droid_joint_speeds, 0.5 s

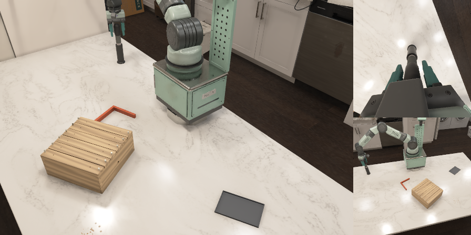R joints 102 54 20 76 -20 54 36, 2 -619 180, 0 0 -100, -92 38 0, 52. Camera 762 914 913, -48 -62 -62, -79 61 0

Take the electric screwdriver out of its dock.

[-0.07, -0.02, -0.12, -0.01, 0.12, -0.02, -0.08, 1.00]
